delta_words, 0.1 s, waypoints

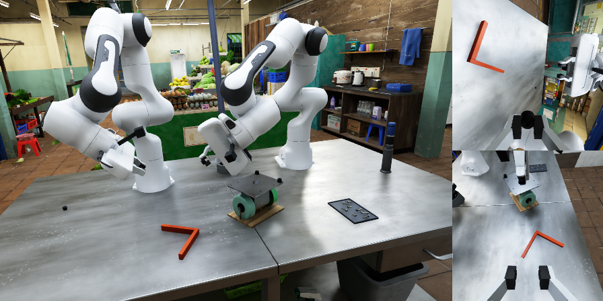R -267 300 790, 71 66 22, 25 6 -97, 27. L -78 304 853, -83 52 -22, -50 -86 -13, 14. Camera 541, -1 31 95, 100 5 0

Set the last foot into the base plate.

R left 69 down 24 near 15 tipnear 1 tipleft 12 L right 14 down 11 away 16 tipaway 3 tipright 13 close 14
